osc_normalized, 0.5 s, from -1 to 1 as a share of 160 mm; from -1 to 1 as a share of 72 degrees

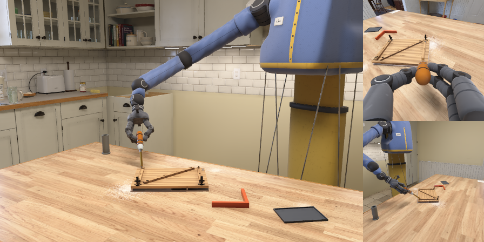R 843 -280 140, 31 74 -60, 88 -46 -12, 18, tips 0 -25 175, 15 18 176, -15 13 176. Base. Camera 1497 1141 523, -52 -83 -19, -85 53 0

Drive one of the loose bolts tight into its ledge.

[0.001, 0.019, -0.023, 0.000, 0.000, 0.000, 0.96, 0.000, 0.000, 0.000, 0.000, 0.000, 0.000, 0.000, 0.000, 0.000, 0.000, 0.000, 0.000]
